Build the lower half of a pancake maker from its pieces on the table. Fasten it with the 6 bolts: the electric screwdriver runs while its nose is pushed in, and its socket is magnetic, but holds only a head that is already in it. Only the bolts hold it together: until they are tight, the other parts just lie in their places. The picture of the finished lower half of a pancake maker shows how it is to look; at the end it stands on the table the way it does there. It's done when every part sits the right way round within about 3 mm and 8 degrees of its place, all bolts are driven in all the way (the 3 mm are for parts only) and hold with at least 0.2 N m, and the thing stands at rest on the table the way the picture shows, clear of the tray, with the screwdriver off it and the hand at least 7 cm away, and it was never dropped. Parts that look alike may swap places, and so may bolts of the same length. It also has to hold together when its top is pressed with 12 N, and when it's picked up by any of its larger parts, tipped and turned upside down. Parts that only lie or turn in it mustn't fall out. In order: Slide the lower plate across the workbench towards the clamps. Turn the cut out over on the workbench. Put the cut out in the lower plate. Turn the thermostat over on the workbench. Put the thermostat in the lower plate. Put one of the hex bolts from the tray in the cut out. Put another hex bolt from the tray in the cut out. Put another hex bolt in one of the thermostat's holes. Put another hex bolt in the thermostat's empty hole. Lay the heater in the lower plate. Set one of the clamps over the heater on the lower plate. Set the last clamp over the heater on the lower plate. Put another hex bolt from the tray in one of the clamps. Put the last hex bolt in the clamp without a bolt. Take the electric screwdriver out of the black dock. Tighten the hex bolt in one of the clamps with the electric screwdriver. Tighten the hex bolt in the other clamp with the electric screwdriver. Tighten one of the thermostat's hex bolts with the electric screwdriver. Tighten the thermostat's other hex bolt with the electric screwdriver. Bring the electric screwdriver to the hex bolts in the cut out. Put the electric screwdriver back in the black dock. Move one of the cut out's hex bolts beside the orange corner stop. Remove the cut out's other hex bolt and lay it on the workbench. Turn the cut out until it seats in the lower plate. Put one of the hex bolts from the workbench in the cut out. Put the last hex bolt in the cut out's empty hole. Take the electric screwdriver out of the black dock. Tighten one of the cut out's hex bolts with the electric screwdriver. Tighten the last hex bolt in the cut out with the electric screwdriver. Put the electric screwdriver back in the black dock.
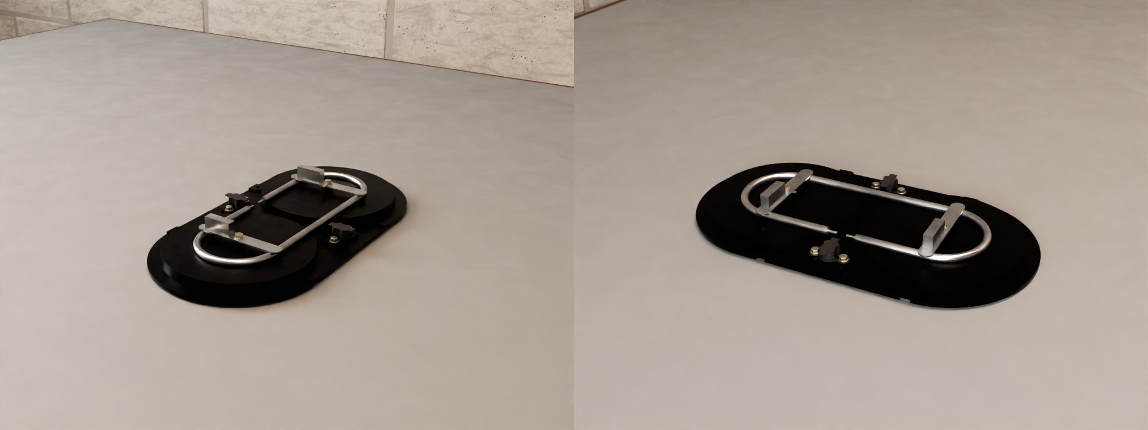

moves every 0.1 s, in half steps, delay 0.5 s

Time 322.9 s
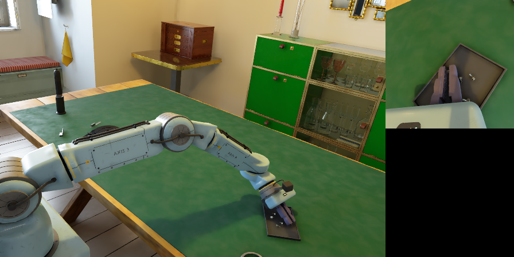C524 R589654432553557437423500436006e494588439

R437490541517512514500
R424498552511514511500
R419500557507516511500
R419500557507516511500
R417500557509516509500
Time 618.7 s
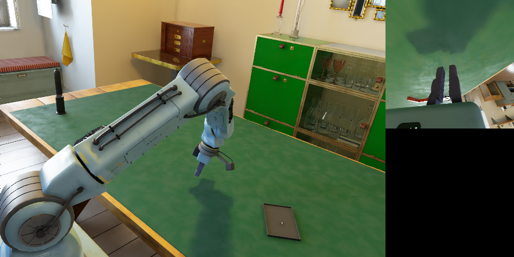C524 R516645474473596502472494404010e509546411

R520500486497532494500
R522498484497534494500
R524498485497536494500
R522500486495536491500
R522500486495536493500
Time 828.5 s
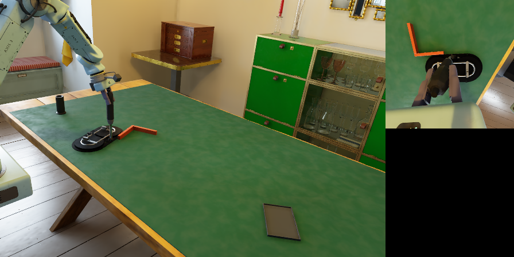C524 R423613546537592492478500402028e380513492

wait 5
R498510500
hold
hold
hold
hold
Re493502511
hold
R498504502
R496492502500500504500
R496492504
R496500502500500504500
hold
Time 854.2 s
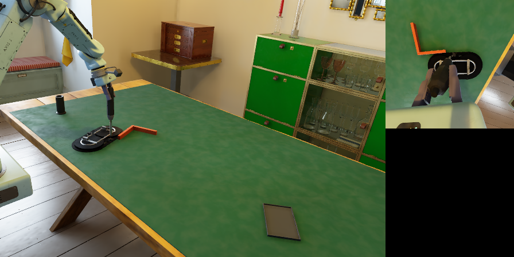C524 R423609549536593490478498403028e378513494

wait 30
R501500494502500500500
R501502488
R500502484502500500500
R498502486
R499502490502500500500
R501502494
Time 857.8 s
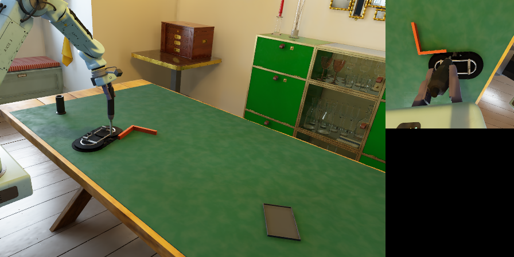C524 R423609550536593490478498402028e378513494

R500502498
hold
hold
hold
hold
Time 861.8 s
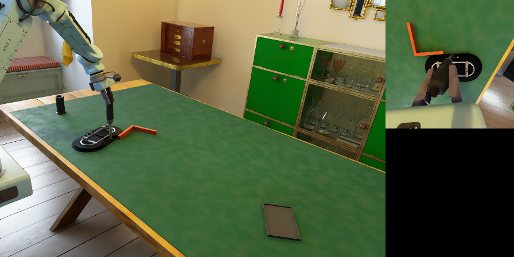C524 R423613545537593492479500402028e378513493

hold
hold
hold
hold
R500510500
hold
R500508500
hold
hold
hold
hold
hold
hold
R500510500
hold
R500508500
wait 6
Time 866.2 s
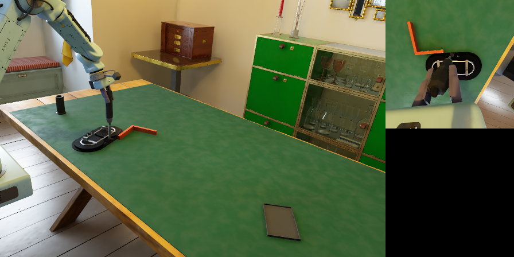C524 R422611546536593492479500402028e377512492

R501498510
hold
hold
hold
hold
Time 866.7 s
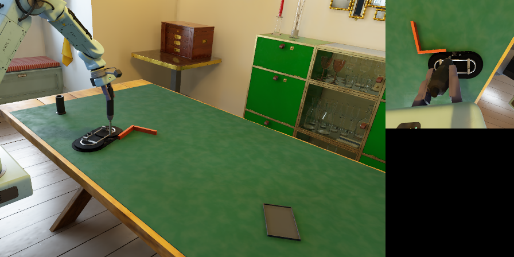C524 R423609549536593492478500402028e377513494

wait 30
R500498498
R499498494
R499500492500502498500
R499500488
R499500488
R499500488
R499502490
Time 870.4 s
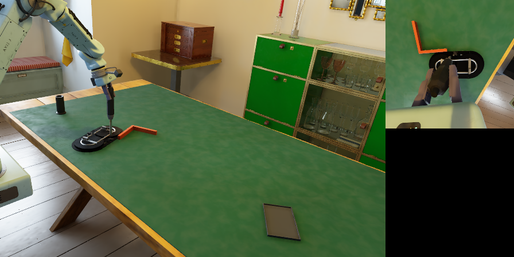C524 R423609549536593492479500402028e377513494

R499502494
R498502498
hold
hold
hold
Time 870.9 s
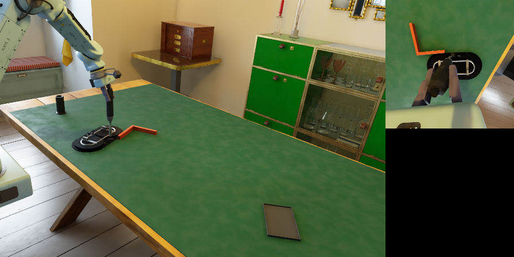C524 R423610546536593492478500403028e377512492

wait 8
R502500500
R502502500
R500504498500498500500
R498502498
R498500498
R498502500
R500500500
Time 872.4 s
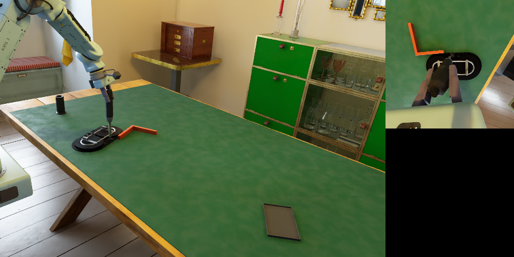C524 R423611546536593492478500403028e377512493

hold
hold
hold
hold
R500500500
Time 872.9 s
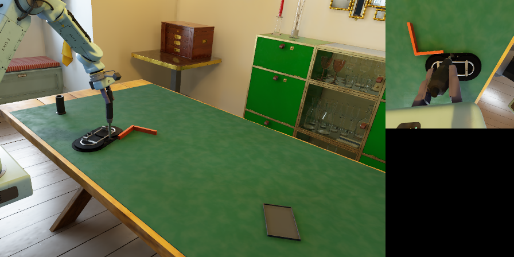C524 R423612545536593492478500402028e377512493

R500504500
R498508500
R500510500
hold
R500506500
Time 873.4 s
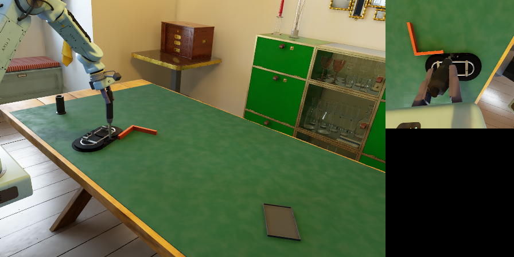C524 R423612545536593492479500402028e377512493

hold
R500508500
hold
hold
hold
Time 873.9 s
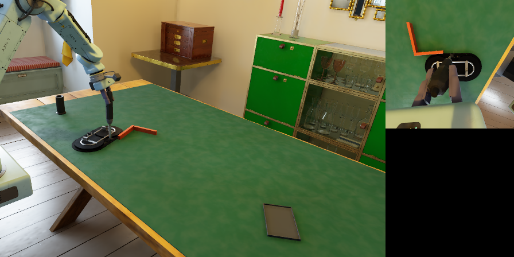C524 R423612545536593492479500402028e377513493

hold
R500508500
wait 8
R500508500
hold
hold
hold
hold
R500510500
hold
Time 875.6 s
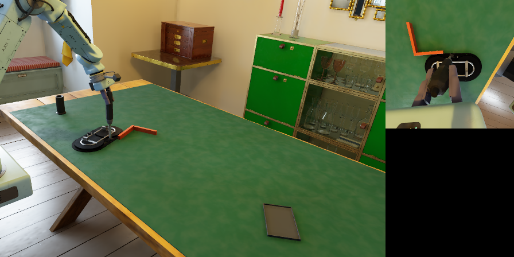C524 R423613545537593492479500402028e377513493

R500508500
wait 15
R500502502
R502492504500502500500
R502494504
hold
R500502502
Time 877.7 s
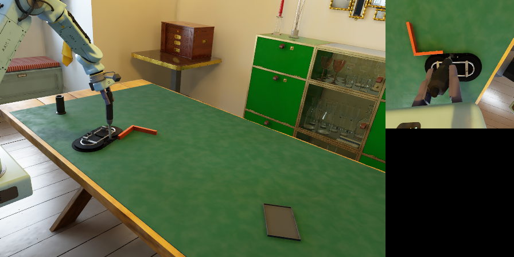C524 R423613545537593492479500402028e377513493

hold
hold
hold
hold
hold
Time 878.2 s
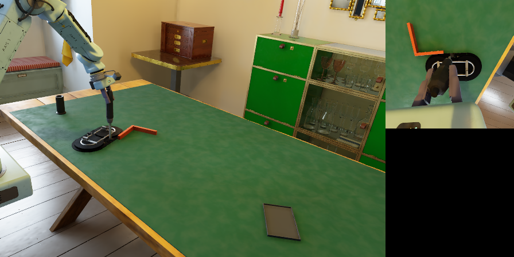C524 R423612546537593491478499403028e377513493

R500502502
R500504502
R500506502
hold
R500506502
hold
R500506502
R500508500
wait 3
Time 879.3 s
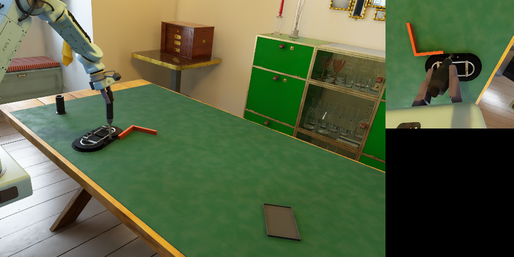C524 R423612546537592491478499403028e377513494

hold
R502508502
hold
hold
R500506502
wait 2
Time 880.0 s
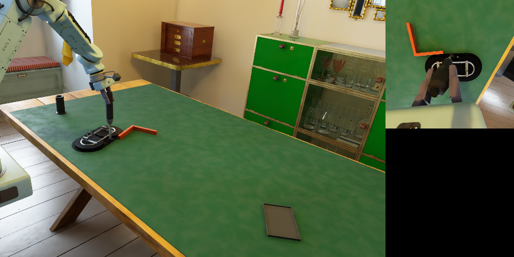C524 R423613546537592491478499403028e377513494

hold
hold
hold
hold
R500508502
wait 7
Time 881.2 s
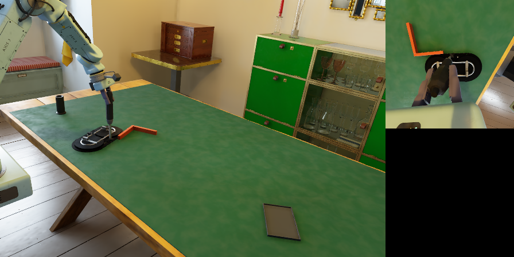C524 R423613546537592491478499403028e377513494

hold
hold
hold
hold
R500508502
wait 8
R502506502
R502496502504498502500
R500490502
hold
hold
R500500500502500502500
hold
hold
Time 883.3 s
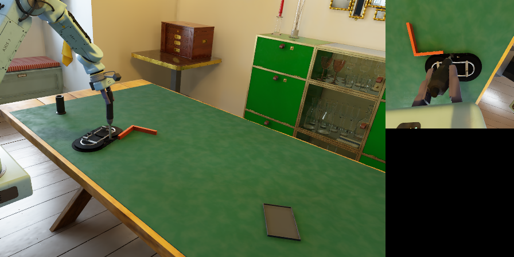C524 R423612546537593491478499402028e377513493

hold
hold
hold
R500496502
R500492502
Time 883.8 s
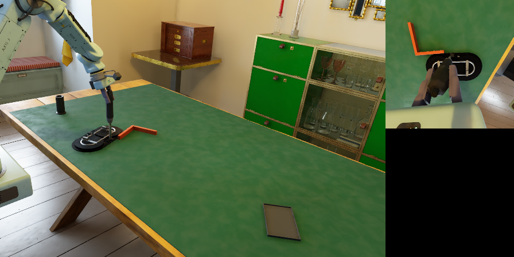C524 R423611546536593492478500402028e377512493

R502486502
R501486506
R501490512
R500496514
R500498514
R501496510
hold
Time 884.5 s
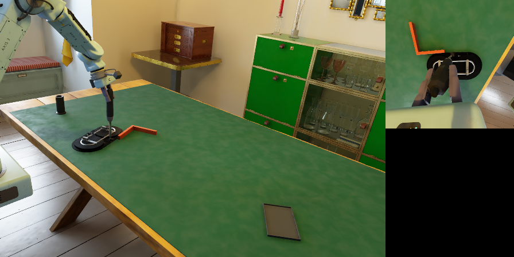C524 R423610547536593493478501402028e377512492

R500498502
hold
hold
hold
hold
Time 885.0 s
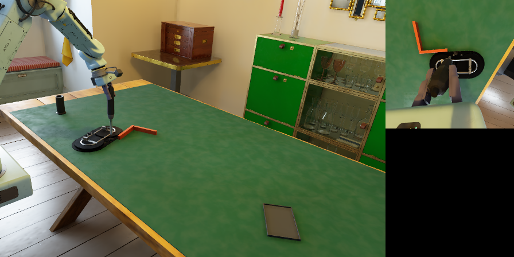C524 R423609550536593493478501402028e377513494

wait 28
R500498498
R499500494
R499500492
R499500488
R500502486498500500500
R499502488
R497502490
R499502492
R498502496
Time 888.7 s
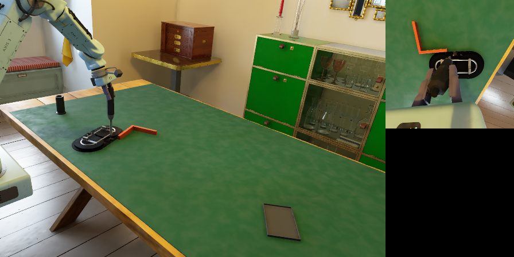C524 R423609549536593493478501402028e377513493

R500502500
hold
hold
hold
hold
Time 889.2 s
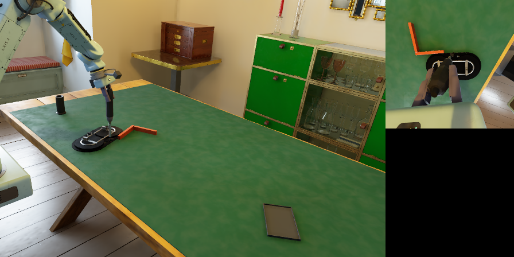C524 R423610546536593492478500402028e377512492

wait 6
R500498500500500498500
R498500500
R498502502
R500502500
R500502498
R500502498
R500502500
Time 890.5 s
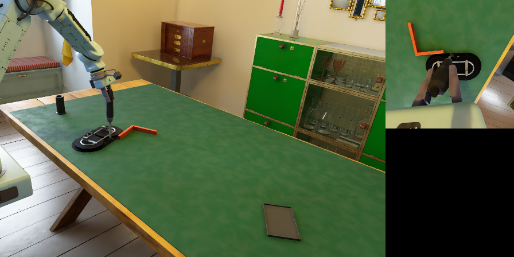C524 R423611546536593492478500402028e377512492

hold
hold
hold
hold
hold
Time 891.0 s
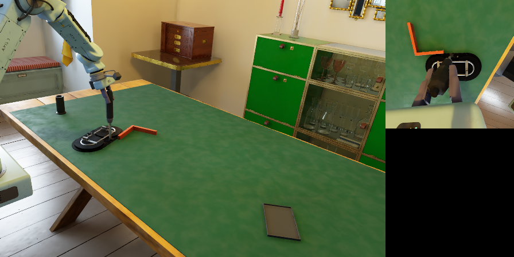C524 R423612546537593492478500402028e377512493

R500500500
R500504500
R500508500
R500508500
R500506500502500500500
R500506500
R500508502
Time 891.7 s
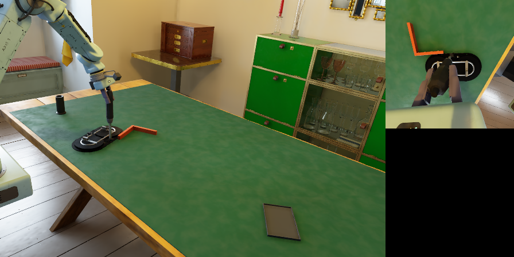C524 R423612546537593492478500402028e377513493

hold
hold
hold
R500508500
hold
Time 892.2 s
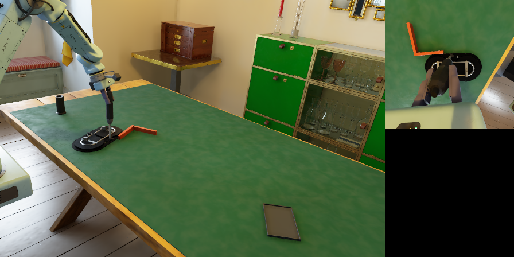C524 R423612545537593492478500402028e377513493

hold
hold
hold
R500508502
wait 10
R500510500
hold
R500508502
hold
hold
hold
hold
hold
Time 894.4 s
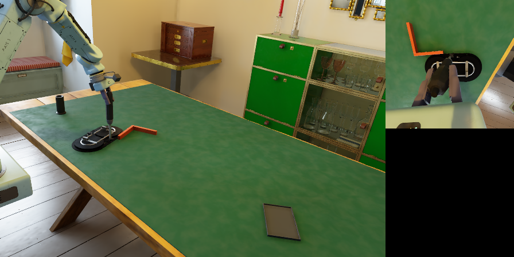C524 R423613545537593492478500402028e377513494

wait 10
R500506502
R500496502
R500490504502502502500
hold
R500502502502500500500
hold
hold
hold
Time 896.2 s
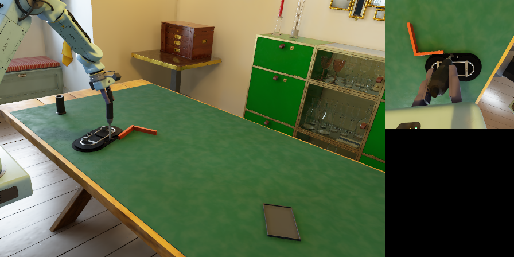C524 R423612546536593491478500403028e377513493

hold
hold
R500498502
R500494502
R502490502
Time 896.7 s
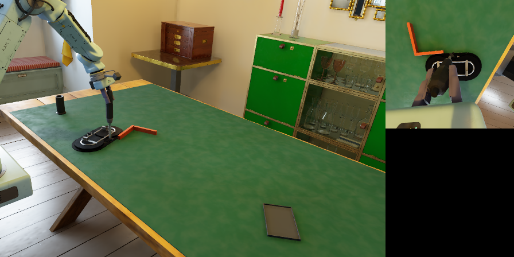C524 R423612546536593491478499403028e377513493

R502486502
R501488508
R500492514
R500496514
R501498512
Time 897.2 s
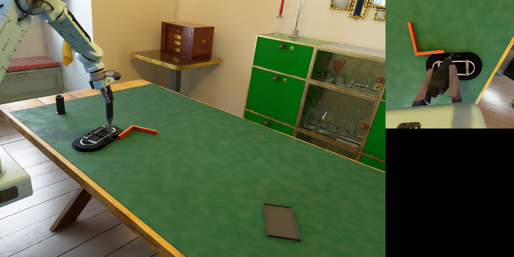C524 R423611546536593492478500403028e377512493

R499498508
R500498504
hold
hold
hold
